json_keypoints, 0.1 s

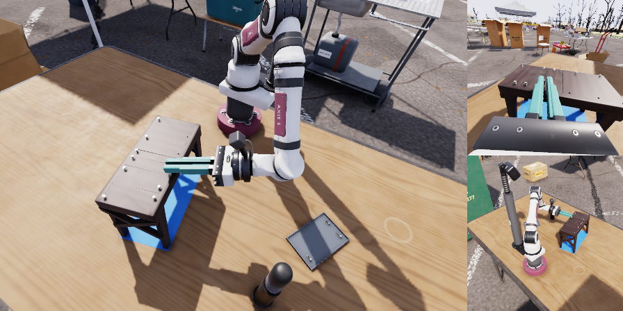R 425 45 210, 42 -89 -16, -91 -42 -2, 6. Camera 645 293 619, -59 -28 -76, -49 87 7
{"arm": {"points": [374.2, 152.3, 230.2, 436.5, 50.8, 210.7, 413.0, 39.8, 210.1]}}

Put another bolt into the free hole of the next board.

{"arm": {"points": [373.2, 154.3, 228.2, 434.3, 52.2, 208.7, 413.3, 42.4, 208.1]}}
